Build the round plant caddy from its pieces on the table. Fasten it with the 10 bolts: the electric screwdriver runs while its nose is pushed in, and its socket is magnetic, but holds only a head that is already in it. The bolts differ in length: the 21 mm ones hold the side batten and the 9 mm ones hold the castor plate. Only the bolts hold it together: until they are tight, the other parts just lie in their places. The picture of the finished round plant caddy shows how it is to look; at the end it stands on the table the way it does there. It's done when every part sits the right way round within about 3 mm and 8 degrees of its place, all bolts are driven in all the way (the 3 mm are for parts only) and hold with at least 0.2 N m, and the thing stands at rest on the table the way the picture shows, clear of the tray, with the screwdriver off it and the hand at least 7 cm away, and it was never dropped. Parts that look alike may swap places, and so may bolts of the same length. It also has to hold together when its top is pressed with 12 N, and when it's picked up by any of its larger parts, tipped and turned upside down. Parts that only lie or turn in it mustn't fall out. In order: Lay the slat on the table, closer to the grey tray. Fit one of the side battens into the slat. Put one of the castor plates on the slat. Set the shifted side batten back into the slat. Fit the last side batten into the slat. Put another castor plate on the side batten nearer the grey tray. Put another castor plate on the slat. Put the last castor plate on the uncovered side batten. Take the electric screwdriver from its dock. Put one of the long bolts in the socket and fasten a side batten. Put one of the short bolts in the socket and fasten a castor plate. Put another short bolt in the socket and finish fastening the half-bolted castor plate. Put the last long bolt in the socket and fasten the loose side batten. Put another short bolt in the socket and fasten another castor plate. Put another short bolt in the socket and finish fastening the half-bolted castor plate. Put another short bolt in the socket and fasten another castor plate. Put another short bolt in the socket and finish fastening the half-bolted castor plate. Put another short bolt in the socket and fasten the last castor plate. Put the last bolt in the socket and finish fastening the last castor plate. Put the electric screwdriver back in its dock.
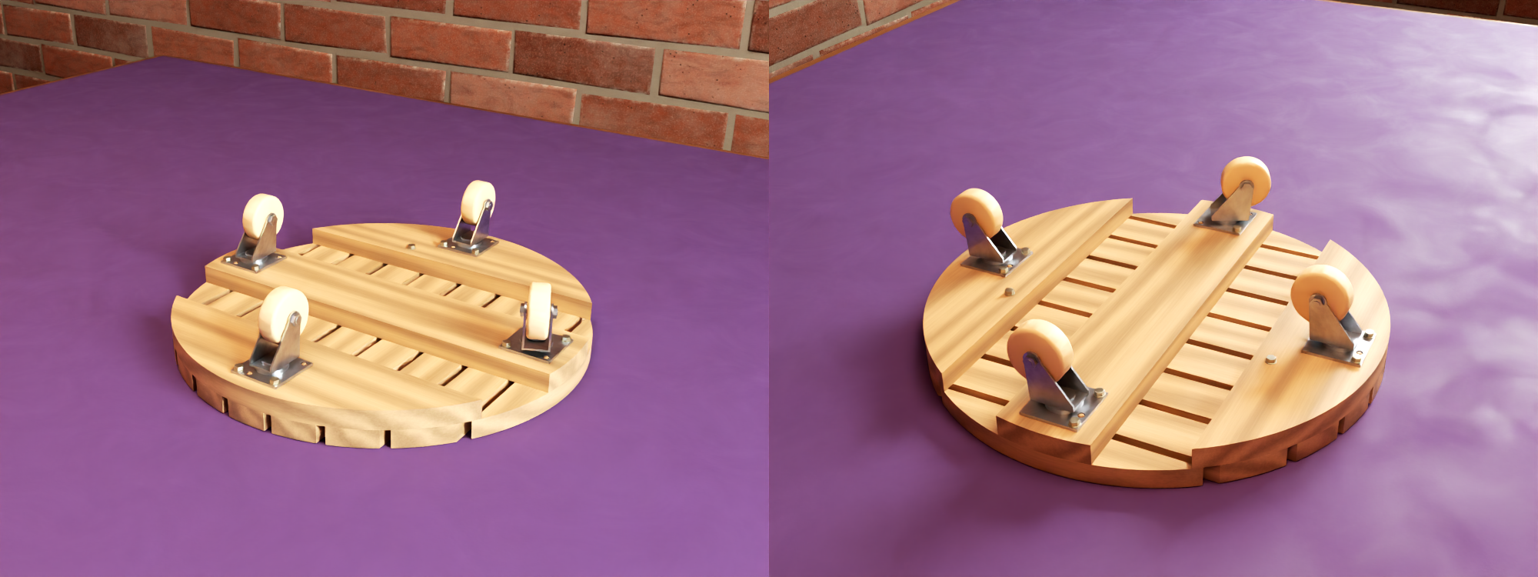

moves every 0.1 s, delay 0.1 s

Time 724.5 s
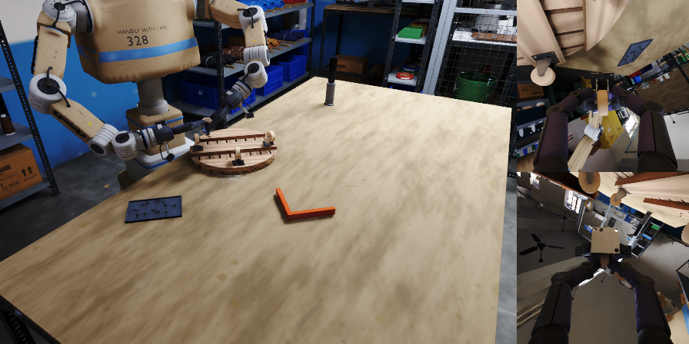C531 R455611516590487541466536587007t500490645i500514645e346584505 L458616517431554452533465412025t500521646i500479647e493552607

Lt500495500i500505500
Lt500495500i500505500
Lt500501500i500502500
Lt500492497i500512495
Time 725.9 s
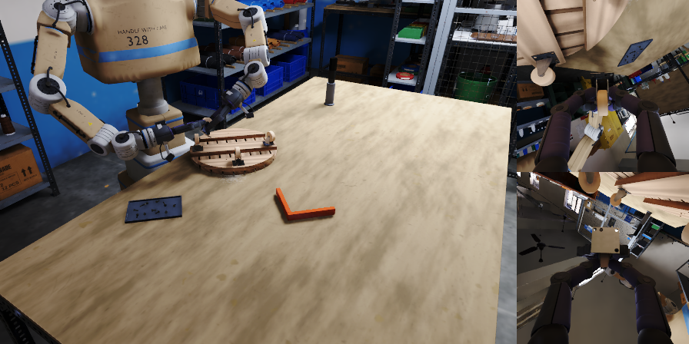C531 R455611516590486541466536587011t500488646i500516646e346584505 L458616517431554452533465412014t500515645i500485646e493552607

Rt500483500i500515500
Rt500487500i500510500
Ri500504500
hold
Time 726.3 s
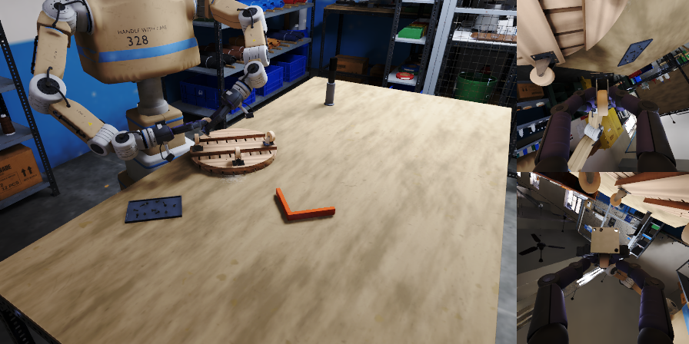C531 R455611516590486541466536587039t500472646i500528646e346584505 L458616517431554452533465412014t500515645i500485646e493552607

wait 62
R498499501
R496499500
R492500498
R489500496i500501500
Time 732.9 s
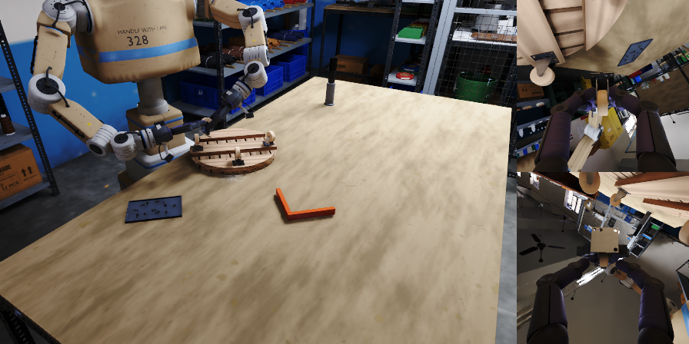C531 R453611516590487541466536587039t500472646i500527646e345584505 L458616517431554452533465412014t500515645i500485646e493552607

R484500494500500501500
R480501492500500502500t500498500i500502500 L501498503
R480501490502502505500t500497500i500503500e486489492 L502496504
R483499490504504510500 L505494505
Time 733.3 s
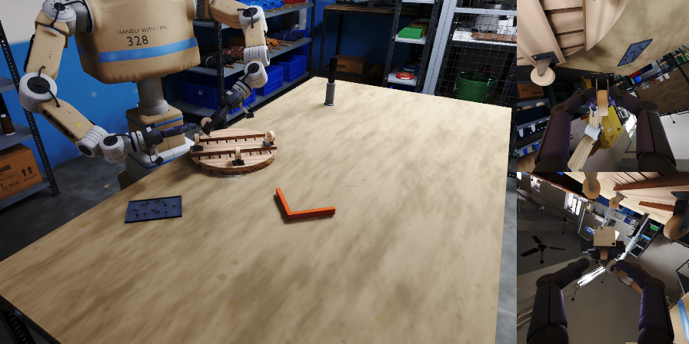C531 R446613512591489540465534587041t500471646i500529646e340583504 L458616518431554452533465412014t500515645i500485646e493552607

R488496490505506515500t500495500i500506500 L506494509500502498500
R494495492507508520500t500498500i500502500 L506496514499504495500
R498494492509510524500t500492500i500509500 L507500518498508491500
R502494489510513528500t500497501i500503501 L507504522498512486500
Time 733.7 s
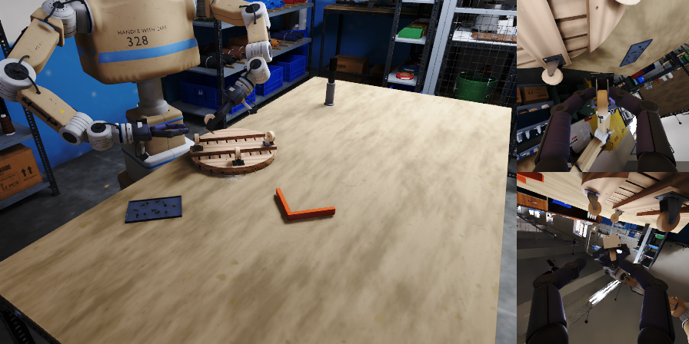C531 R442613507595509530469517594050t500466646i500533646e331572498 L461615522432558454528462411014t500515645i500485646e496549610

R503493485510515529500t500489500i500512500 L505508525498516482500
R500491482510517528500t500496500i500503500 L502513529498521478500
R496488480509520527500t500489500i500512500 L500515531498524477500e492480492
R492485480508521526500t500495500i500503500 L501515531499526477500e491485493
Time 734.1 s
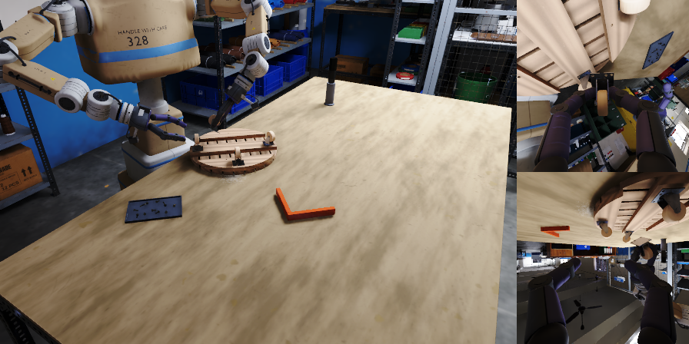C531 R443612498589544512491493599067t500458646i500541646e327557494 L463621533441575470491457410014t500515645i500485646e496539610

R487480484508523525500t500489500i500512500 L502513533500528478500e490487491
R480478488507524524500t500495500i500502500 L504512534502529479500e490488492
R475470492505524522500t500492500i500510500 L505505533502530480500e488487491
R468470497504524521500t500497500i500502500 L505505534504530482500e487491490
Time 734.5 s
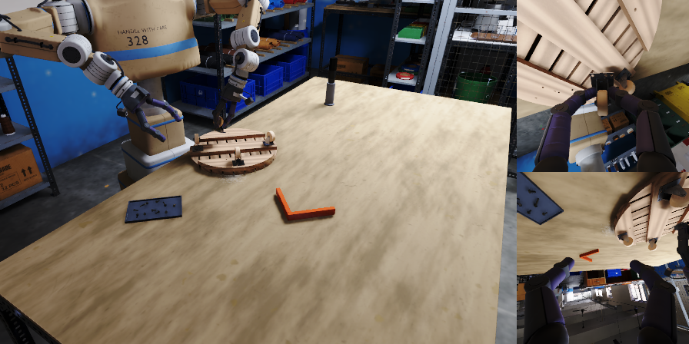C531 R434605490568573490529485594086t500447646i500550647e331542492 L465627548460591491443468425014t500515645i500485646e493533607

R466465500502523519500t500495500i500507500 L506500534506530484500e486491489
R465470503502521517500 L506501534507530485500e485493489
R469474504501519514500e517459510 L506501531507528487500e485495489
R475479504500515511500e514459513 L506502527508524490500
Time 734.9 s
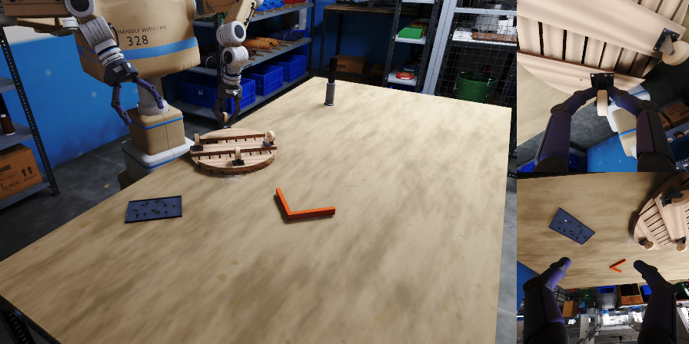C531 R418592488543587474562493579098t500442646i500557647e336525493 L468629563483598512410490458014t500515645i500485646e489528604

R482484504500511509500e511468512 L505504520506519493500e489504491
R488489504501507506500 L503507514504513495500
R494494504501504504500e506489505 L502509509503508497500
R497497503 L501509505
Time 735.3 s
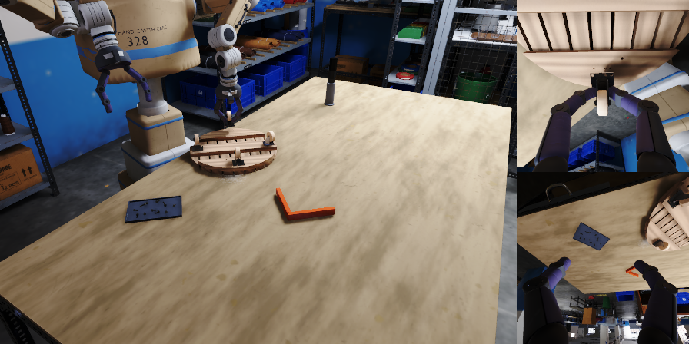C531 R410587488530590468573500568099t500442646i500557647e339512498 L471631570497597523402501481014t500515645i500485646e485529601

L500508503501501499500
L499505501500500499500e500510498
L499502501
hold
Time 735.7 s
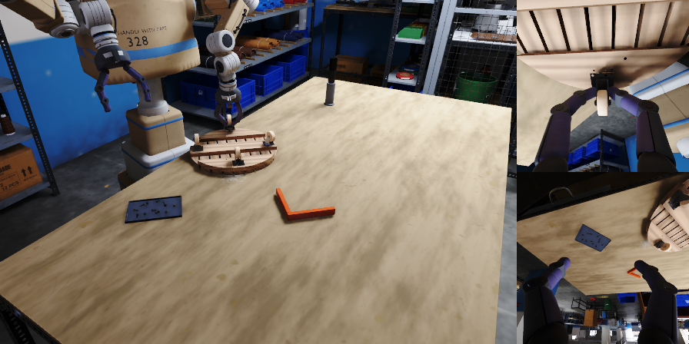C531 R409587489528591468573501568099t500442646i500557647e340510499 L471635571499597524401503483014t500515645i500485646e484532600

hold
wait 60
L500499501
L499500501
L499502501
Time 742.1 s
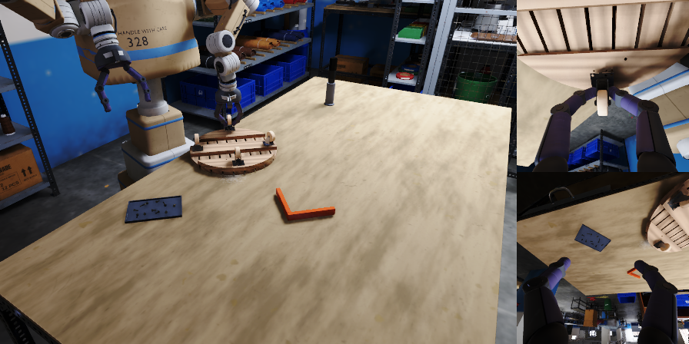C531 R409587489528591469573501568099t500442646i500557647e340510499 L471635571499597524401503483014t500515645i500485646e484532600

L499503500
L499503500
L499503500
L500502501
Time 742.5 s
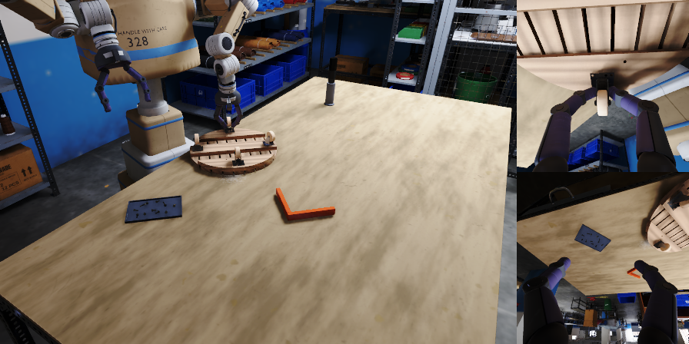C531 R409587489528591469573501568099t500442646i500557647e340510499 L470637570499597524401503483014t500515645i500485646e483534599

L500501502
L500501502i500529484
hold
hold
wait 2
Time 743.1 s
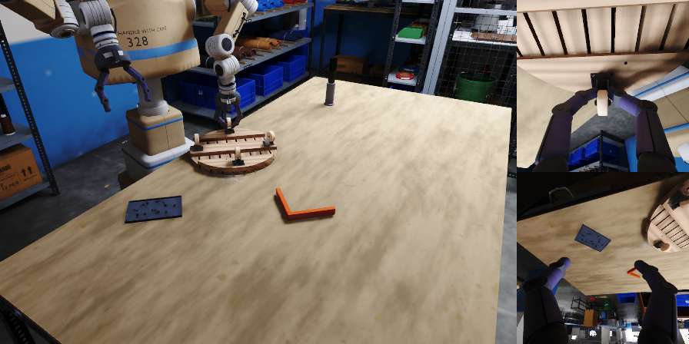C531 R409587489528591469573501568099t500442646i500557647e340510499 L471637570499597524401503483007t500512644i500488645e483534599

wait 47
Lt500487494i500521490
Lt500496499i500506498
Lt500501500i500499500
Lt500503500i500497500
L500501502t500505500i500495500
Lt500511501i500490501
Lt500510501i500491501
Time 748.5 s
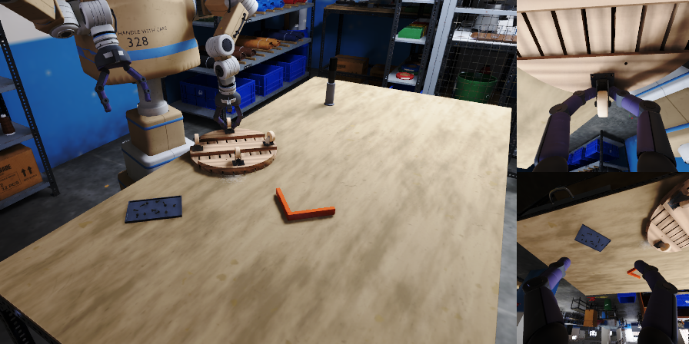C531 R409587489528591469573501568099t500442646i500557647e340510499 L471638570499597524401503483017t500517645i500484645e483535599

Lt500506501i500494501
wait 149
Li500499500
L500497501
L500495501t500501500i500498500
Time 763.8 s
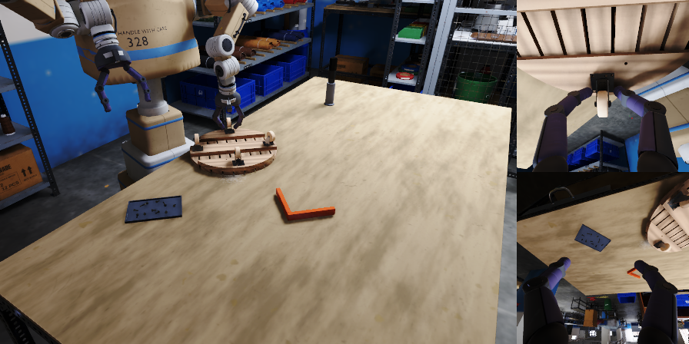C531 R409587489528591469573501568099t500442646i500557647e340510499 L471638570499597524401503483032t500525646i500476647e483535599

L500491501t500502500
L500486500
L500480499t500503500i500497500
L500475498t500501500i500499500
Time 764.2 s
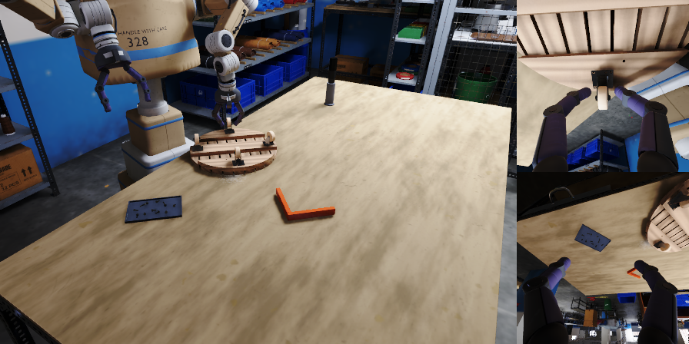C531 R409587489528591469573501568099t500442646i500557647e340510499 L471634570499597523401503483036t500526646i500474647e483532599

L500473498t500503500i500497500
L500475499t500501500i500499500
L499480500t500503500i500497500
L500486500
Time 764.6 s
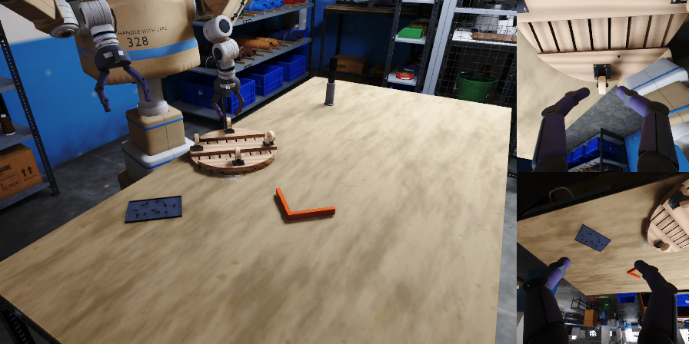C531 R409587489528591469573501568099t500442646i500557647e340510499 L471623568499597523401503483041t500529646i500472647e483525601

L500491500
L500496501
hold
L500499502
hold
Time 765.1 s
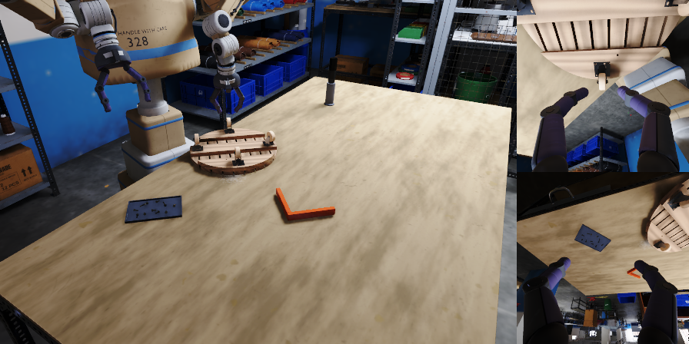C531 R409587489528591469573501568099t500442646i500557647e340510499 L471620568499597524401503483044t500531646i500470647e482523601

hold
R501495501e503503496 L500496502
R501489501e504505493 L501489502
R501482502e504503492 L501482501
R500475502e503494494 L500476502
